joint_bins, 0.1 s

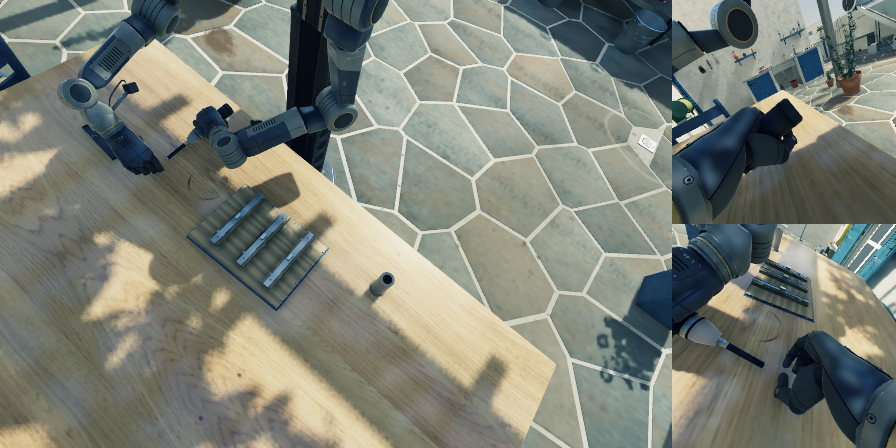R joints 22 35 -46 54 65 -80 -71, 464 -78 35, -24 5 -97, 14 99 2, 1, tips 17 35 107, 18 60 108, 6 43 74, -10 40 66, -21 39 60. L joints 5 2 -31 71 68 -79 -88, 244 -85 24, -33 -39 -86, 10 89 -44, 0, tips 36 -65 102, 20 -35 71, 5 -34 71, -9 -30 67, -21 -29 66. Torso joints 659. Base. Camera 662 555 907, -42 -15 -89, -63 76 17

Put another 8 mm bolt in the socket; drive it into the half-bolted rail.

128 128 128 128 128 128 128 3 128 128 128 128 128 128 128 128 128 128 128 128 128 128 128 130 124 130 136 123 128 134 0 128 128 128 128 128 128 128 128 128 128 128 128 128 128 128 128 128 128 128
